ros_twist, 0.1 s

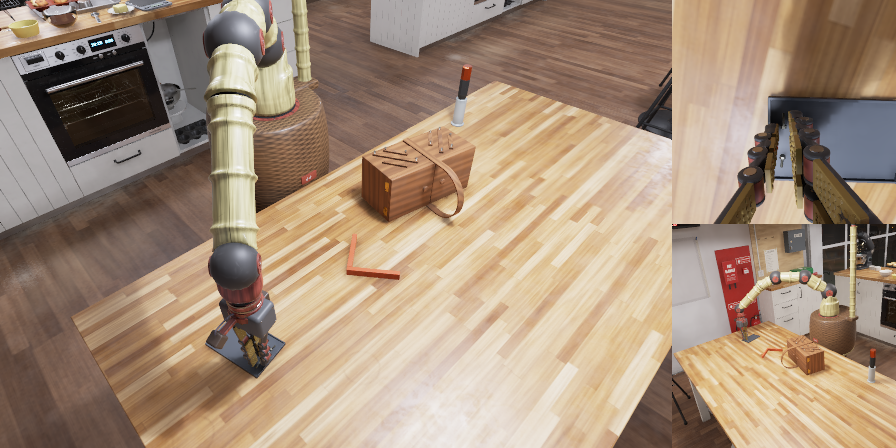R 614 -483 786, 0 1 -100, -95 -31 0, 10. Base. Camera 1090 -685 1587, -55 49 -67, 68 73 -2

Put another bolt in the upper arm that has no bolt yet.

twist: {linear: {x: -0.010, y: -0.009, z: 0.000}, angular: {x: 0.00, y: 0.00, z: 0.00}}
gripper: {position: 0.010}
cmd_vel: {linear: {x: 0.000, y: 0.000}, angular: {z: 0.00}}
